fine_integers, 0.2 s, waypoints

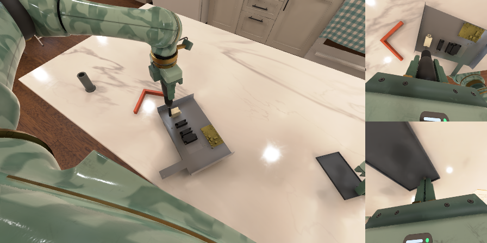R 489 -434 18, -31 -14 -94, 40 -91 0, 2. L 438 253 181, -1 1 -100, -52 -85 0, 34. Base. Head 28 58. Camera 127 32 599, 47 25 -85, 47 -88 0
48855,-43431,1770,29564,6239,-5192,164,43796,25341,18073,-30177,8461,147,3419,0,0,0,4901,10109

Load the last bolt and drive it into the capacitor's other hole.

48871,-43408,1755,29566,6220,-5198,0,43842,25336,17728,-30164,8452,170,2456,1,0,0,4886,10109
